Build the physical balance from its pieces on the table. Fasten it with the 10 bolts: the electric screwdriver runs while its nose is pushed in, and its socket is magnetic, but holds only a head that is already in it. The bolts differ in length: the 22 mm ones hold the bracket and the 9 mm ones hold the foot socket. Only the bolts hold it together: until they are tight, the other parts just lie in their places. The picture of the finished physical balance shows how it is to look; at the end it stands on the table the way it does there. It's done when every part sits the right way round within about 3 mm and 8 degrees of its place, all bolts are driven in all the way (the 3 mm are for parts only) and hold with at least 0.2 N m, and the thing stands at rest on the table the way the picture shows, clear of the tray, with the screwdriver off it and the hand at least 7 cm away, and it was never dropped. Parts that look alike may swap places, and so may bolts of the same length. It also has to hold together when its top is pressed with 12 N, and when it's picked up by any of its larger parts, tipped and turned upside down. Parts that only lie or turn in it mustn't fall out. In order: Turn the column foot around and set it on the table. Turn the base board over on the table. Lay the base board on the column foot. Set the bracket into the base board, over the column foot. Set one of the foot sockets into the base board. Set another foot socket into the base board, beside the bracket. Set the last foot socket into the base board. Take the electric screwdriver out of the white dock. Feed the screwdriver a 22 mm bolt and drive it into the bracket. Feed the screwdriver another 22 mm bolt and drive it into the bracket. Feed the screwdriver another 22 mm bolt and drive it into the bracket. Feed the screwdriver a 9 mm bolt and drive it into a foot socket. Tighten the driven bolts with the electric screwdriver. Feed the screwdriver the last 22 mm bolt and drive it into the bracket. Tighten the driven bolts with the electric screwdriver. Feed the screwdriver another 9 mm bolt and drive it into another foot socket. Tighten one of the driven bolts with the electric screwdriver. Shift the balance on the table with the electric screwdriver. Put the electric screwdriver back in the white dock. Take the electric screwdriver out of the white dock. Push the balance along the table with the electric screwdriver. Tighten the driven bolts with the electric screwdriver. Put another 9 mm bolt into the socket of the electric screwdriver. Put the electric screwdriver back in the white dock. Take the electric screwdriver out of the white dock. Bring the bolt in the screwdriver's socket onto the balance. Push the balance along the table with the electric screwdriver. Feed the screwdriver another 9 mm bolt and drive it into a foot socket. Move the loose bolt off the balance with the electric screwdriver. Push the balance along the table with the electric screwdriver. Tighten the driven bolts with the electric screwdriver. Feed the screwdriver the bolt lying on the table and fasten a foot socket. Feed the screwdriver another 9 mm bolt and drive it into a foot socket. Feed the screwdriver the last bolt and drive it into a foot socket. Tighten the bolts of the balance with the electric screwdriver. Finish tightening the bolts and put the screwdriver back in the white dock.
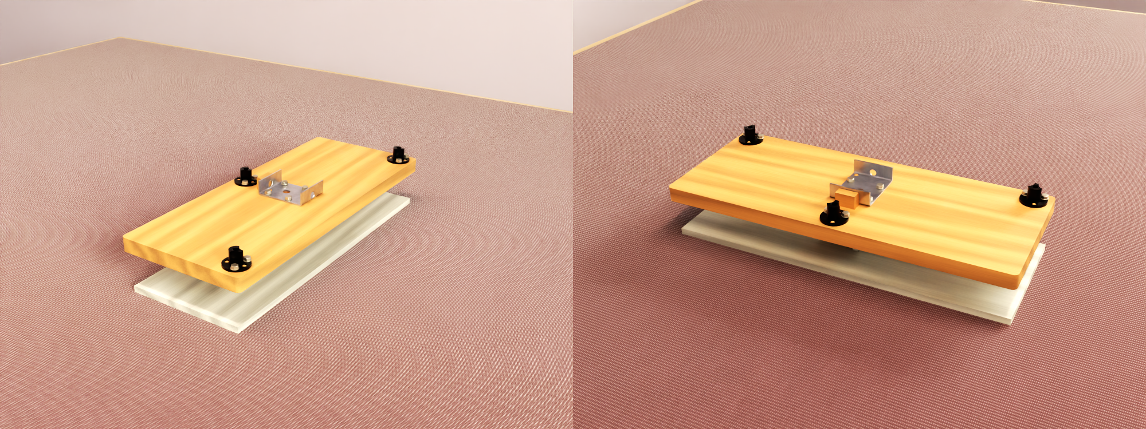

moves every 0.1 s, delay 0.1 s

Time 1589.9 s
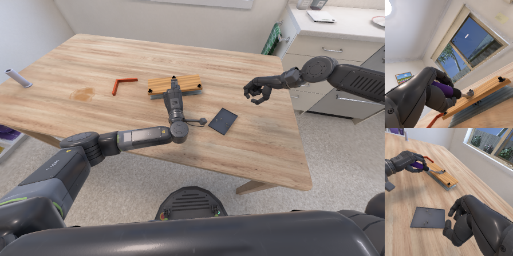C557 R558596347472595485447498585002t517535606i518559607m506543574r490540566l478539560e626537270 L478602366482550585508587451022t515474624i524437625m507437625r490457556l478458551e413591290 E497553

L497500506
L497500507e501496503
L497499507t503474491
L498499506
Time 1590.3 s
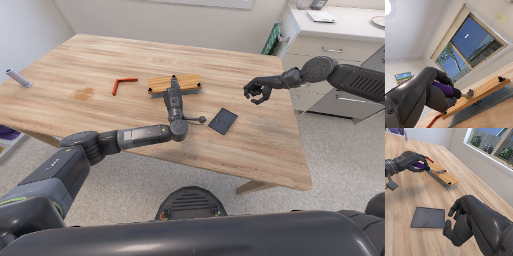C557 R558595347472595485447498585002t517535606i518559607m506543574r490540566l478539560e626537270 L478602369482550585508587451022t515474624i524437625m507437625r490457556l478458551e413591291 E497553

L498499506
L498499506
L498499505
L498499504
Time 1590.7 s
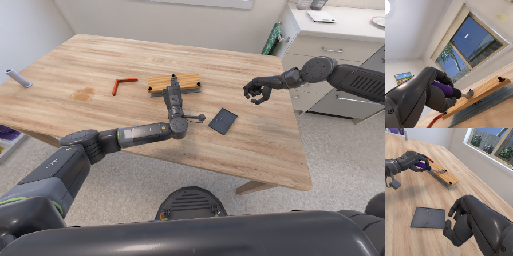C557 R558596347472595485447498585002t517535606i518559607m506543574r490540566l478539560e626537270 L477602371482550585508587451022t515474624i524437625m507437624r490457556l478458551e413590292 E497553

hold
hold
hold
hold
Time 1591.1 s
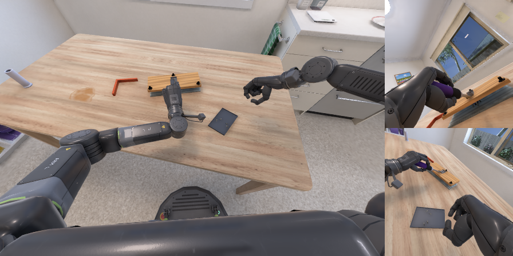C557 R558596347472595485447498585002t517535606i518559607m506543574r490540566l478539560e626537270 L477603372482550585508587451022t515474624i524437625m507436625r490457556l478458551e413590292 E497553

hold
hold
hold
hold
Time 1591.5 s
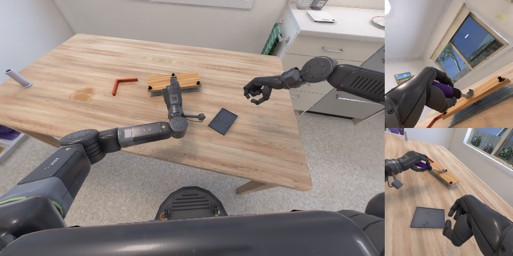C557 R558596347472595485447498585002t517535606i518559607m506543574r490540566l478539560e626537269 L477603372482550585508587451022t515474624i524437625m507436625r490457556l478458551e413590291 E497553

hold
hold
hold
hold
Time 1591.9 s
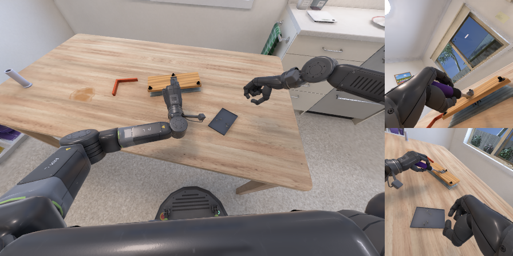C557 R558596347472595485447498585002t517535606i518559607m506543574r490540566l478539560e626537269 L477603372482550585508587451022t515474624i524437625m507436625r490457556l478458551e413590291 E497553

hold
hold
hold
hold
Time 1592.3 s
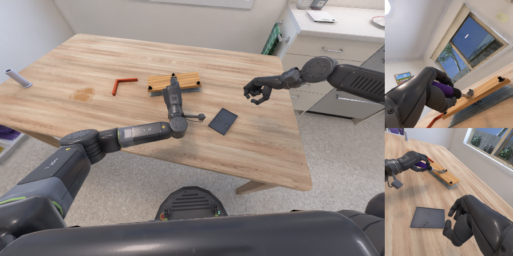C557 R558596347472595485447498585002t517535606i518559607m506543574r490540566l478539560e626537269 L477603372482550585508587451022t515474624i524437625m507436625r490457556l478458551e413590291 E497553

hold
hold
hold
hold
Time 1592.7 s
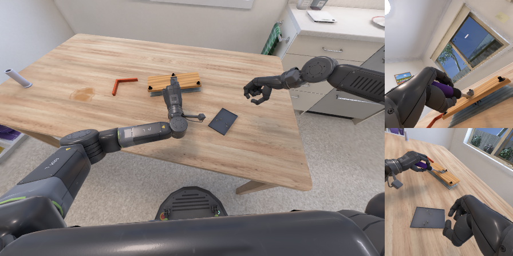C557 R558596347472595485447498585002t517535606i518559607m506543574r490540566l478539560e626537269 L477603372482550585508587451022t516474624i524437625m507436625r490457556l478458551e413590291 E497553

Lt502474491
hold
hold
hold
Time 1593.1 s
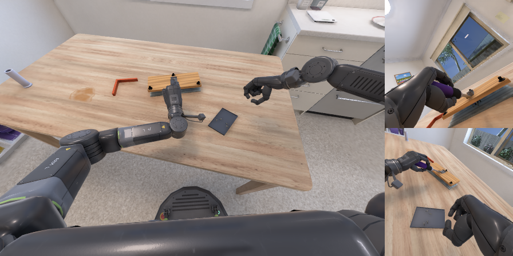C557 R558596347472595485447498585002t517535606i518559607m506543574r490540566l478539560e626537269 L477603372482550585508587451022t515474624i524437625m507436625r490457556l478458551e413590291 E497553

hold
hold
hold
hold
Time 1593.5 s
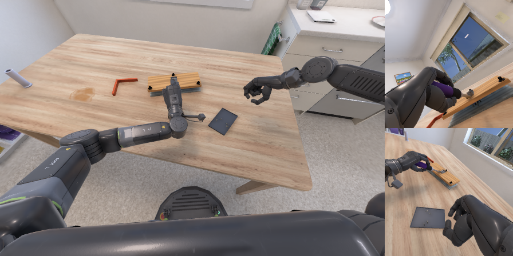C557 R558596347472595485447498585002t517535606i518559607m506543574r490540566l478539560e626537269 L477603372482550585508587451022t515474624i524437625m507436625r490457556l478458551e413590291 E497553

hold
hold
hold
hold
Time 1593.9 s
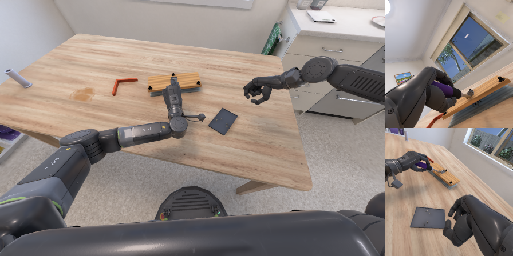C557 R558596347472595485447498585002t517535606i518559607m506543574r490540566l478539560e626537269 L477603372482550585508587451022t515474624i524437625m507436625r490457556l478458551e413590291 E497553

hold
hold
hold
hold
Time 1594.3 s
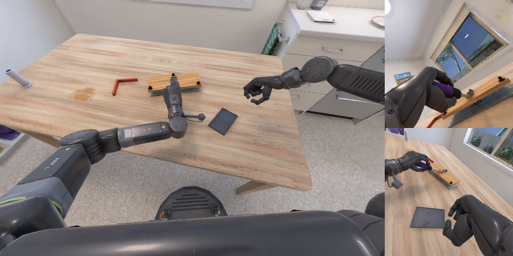C557 R558596347472595485447498585002t517535606i518559607m506543574r490540566l478539560e626537269 L477603372482550585508587451022t515474624i524437625m507436625r490457556l478458551e413590291 E497553

hold
hold
Li498510497
Lt501474491
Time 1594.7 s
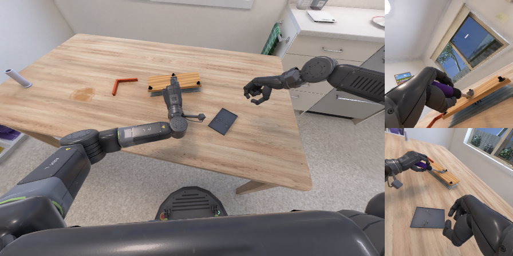C557 R558596347472595485447498585002t517535606i518559607m506543574r490540566l478539560e626537269 L477603372482550585508587451022t515474624i524437625m507436625r490457556l478458551e413590291 E497553

hold
hold
hold
hold
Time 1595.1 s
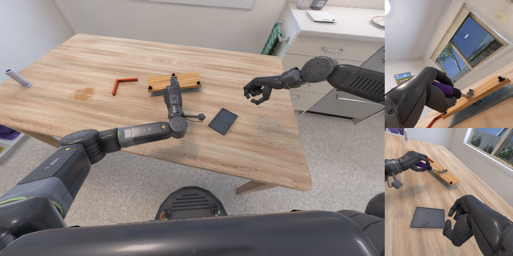C557 R558596347472595485447498585002t517535606i518559607m506543574r490540566l478539560e626537269 L477603372482550585508587451022t515474624i523437625m507436625r490457556l478458551e413590291 E497553

hold
Lm499509497
Li499510497
hold
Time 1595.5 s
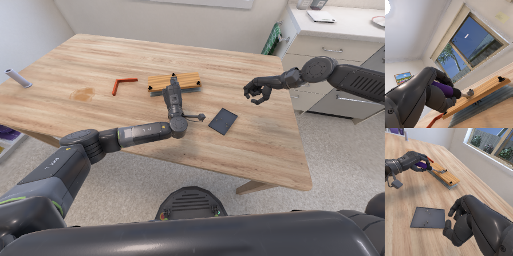C557 R558596347472595485447498585002t517535606i518559607m506543574r490540566l478539560e626537269 L477603372482550585508587451022t515474624i523437625m506436625r490457556l478458551e413590291 E497553

hold
hold
hold
hold
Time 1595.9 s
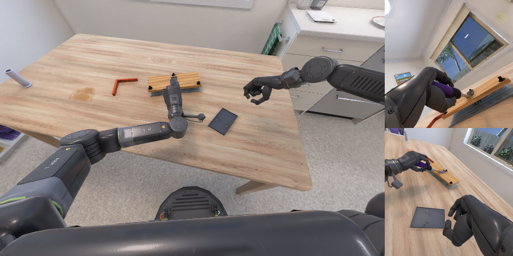C557 R558596347472595485447498585002t517535606i518559607m506543574r490540566l478539560e626537269 L477603372482550585508587451022t515474624i524437625m506436625r490457556l478458551e413590291 E497553

hold
hold
hold
hold
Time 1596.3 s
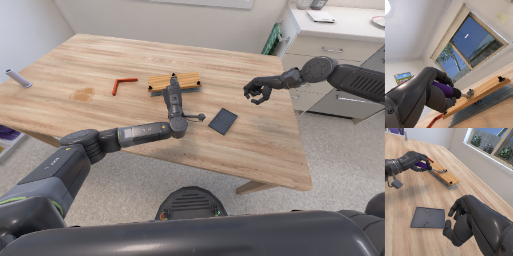C557 R558596347472595485447498585002t517535606i518559607m506543574r490540566l478539560e626537269 L477603372482550585508587451022t515474624i524437625m506436625r490457556l478458551e413590291 E497553

hold
hold
hold
hold
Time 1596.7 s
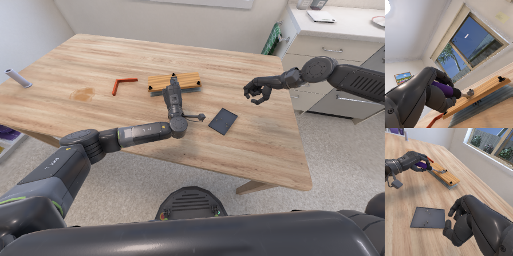C557 R558596347472595485447498585002t517535606i518559607m506543574r490540566l478539560e626537269 L477603372482550585508587451022t515474624i524437625m506436625r490457556l478458551e413590291 E497553

hold
L500498500
L499498502
L499498503
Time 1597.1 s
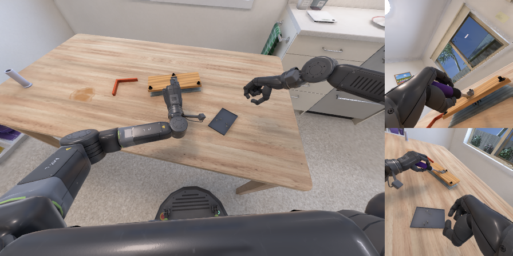C557 R558596347472595485447498585002t517535606i518559607m506543574r490540566l478539560e626537269 L477603372482550585508587451022t515474624i524437625m506436625r490457556l478458551e413590292 E497553

L498498505
L498499506
L498499506
L498499506
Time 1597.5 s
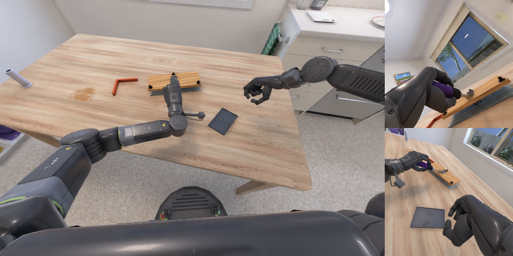C557 R558596347472595485447498585002t517535606i518559607m506543574r490540566l478539560e626537270 L477602374482550585508587451022t515474624i524437625m506437625r490457556l478458551e414589292 E497553

L498499506
L498499506
L498499506
L498498506
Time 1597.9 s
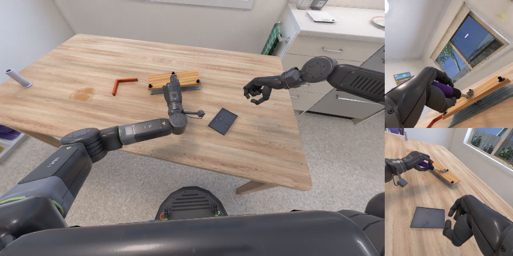C557 R558596347472595485447498585002t517535606i518559607m506543574r490540566l478539560e626537270 L477603376482550585508587451022t515474624i524437625m506437625r490457556l478458551e414589293 E497553

L497498506
L497499506
L497499506
L498499506e502496504
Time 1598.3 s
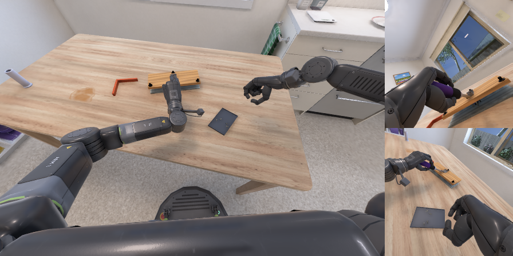C557 R558596347472595485447498585002t517535606i518559607m506543574r490540566l478539560e626537270 L476603378482550585508587450022t515474624i524437625m506436625r490457556l478458551e415589293 E497553

L498499506
L499499506
L498499506
L498499506
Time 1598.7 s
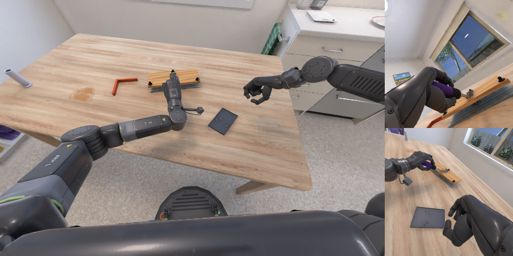C557 R558596347472595485447498585002t517535606i518559607m506543574r490540566l478539560e626537270 L476602381482550585508587451022t515474624i524437625m506436625r490457556l478458551e415587294 E497553

L497498506
L497498506
L497498506
L498498506m500508497
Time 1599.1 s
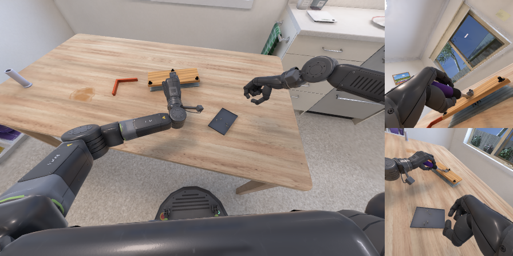C557 R558596347472595485447498585002t517535606i518559607m506543574r490540566l478539560e626537270 L476602383482550585508586450022t515474624i524437625m506437625r490457556l478458551e416587294 E497553

L498498506
L497498506
L497498506
L498498506
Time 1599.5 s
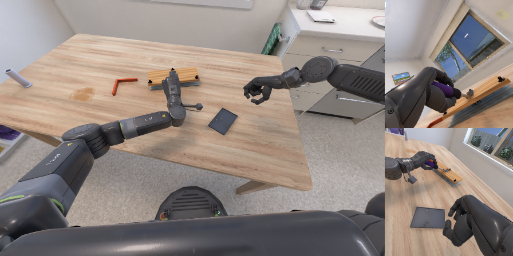C557 R558596347472595485447498585002t517535606i518559607m506543574r490540566l478539560e626537270 L475602385482550585508586450022t515474624i524437625m506436625r490457556l478458551e416587295 E497553

L498498506
L498498506
L498498506
L498498507
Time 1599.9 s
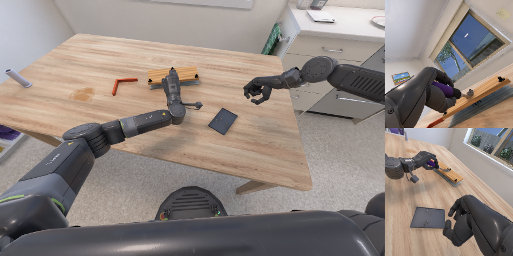C557 R558596347472595485447498585002t517535606i518559607m506543574r490540566l478539560e626537270 L475602388482550585508586450022t515474624i524437625m506436625r490457556l478458551e417586295 E497553

L497498507
L497498506
L497498506
L497498506
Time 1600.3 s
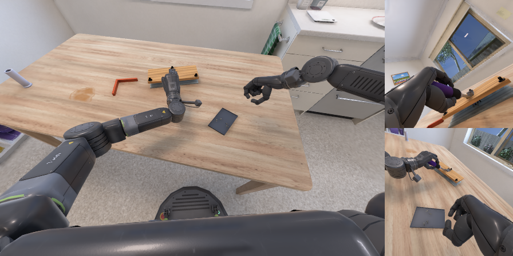C557 R558596347472595485447498585002t517535606i518559607m506543574r490540566l478539560e626537270 L474602390482550584508586450022t515474624i524437625m506437625r490457556l478458551e418586296 E497553

L497498506e503496503
L498498505
L499498505
L498498505
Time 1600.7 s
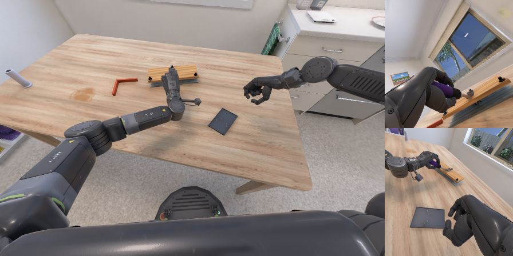C557 R558596347472595485447498585002t517535606i518559607m506543574r490540566l478539560e626537269 L474602393482550584508586450022t515474624i524437625m506437625r490457556l478458551e419585297 E497553

L498498506
L498498506
L498498505
L498498505
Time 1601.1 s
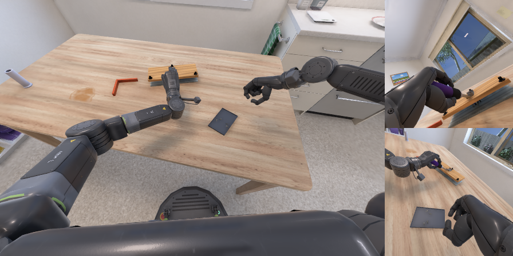C557 R558596347472595485447498585002t517535606i518559607m506543574r490540566l478539560e626537270 L473602395482550584508586450022t515474624i524437625m506437625r490457556l478458551e420584297 E497553

L498498505
L498498506
L498498505
L498498505
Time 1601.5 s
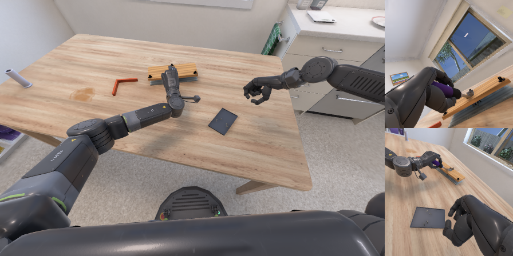C557 R558596347472595485447498585002t517535606i518559607m506543574r490540566l478539560e626537270 L473602397482550584508586450022t515475624i524437625m506437625r490457556l478458551e420584298 E497553

L498498504
hold
L499498501
hold
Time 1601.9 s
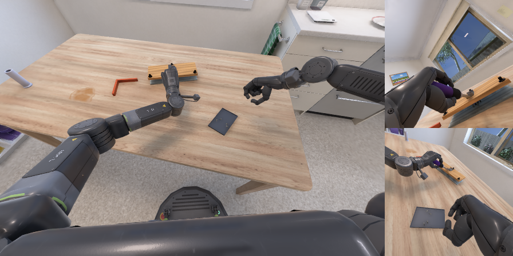C557 R558596347472595485447498585002t517535606i518559607m506543574r490540566l478539560e626537269 L473602399482550585508586450022t515474624i524437625m506437625r490457556l478458551e421584298 E497553

hold
hold
hold
hold
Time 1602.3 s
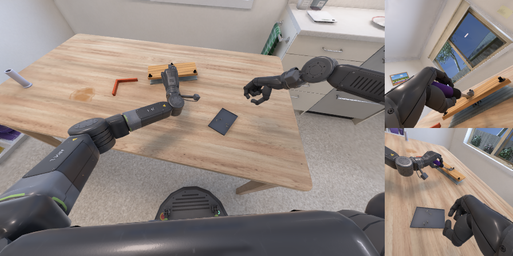C557 R558596347472595485447498585002t517535606i518559607m506543574r490540566l478539560e626537269 L473602399482550585508587451022t515474624i524437625m506436625r490457556l478458551e421584298 E497553

hold
hold
hold
hold
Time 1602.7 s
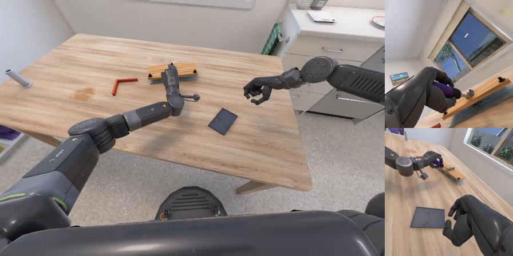C558 R558603348472595485447498584002t517535606i518559607m506543574r490540566l478539560e626545270 L472610399482550585508587451022t515474624i524437625m506436625r490457556l478458551e421592298 E497553

hold
hold
hold
hold
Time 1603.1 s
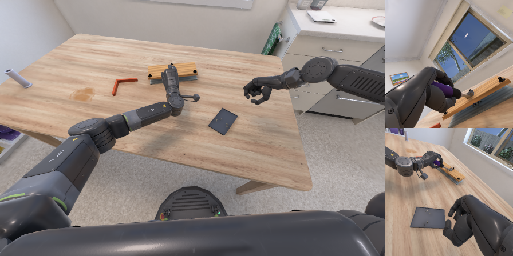C557 R558596347472595485447498585002t517535606i518559607m506543574r490540566l478539560e626537269 L473602399482550585508587451022t515474624i524437625m506436625r490457556l478458551e421584298 E497553

hold
hold
hold
hold
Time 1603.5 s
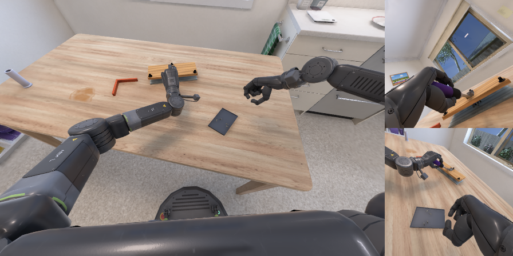C557 R558596347472595485447498585002t517535606i518559607m506543574r490540566l478539560e626537269 L473602399482550585508587451022t515474624i524437625m506436625r490457556l478458551e421584298 E497553

Lt503473491
hold
hold
hold
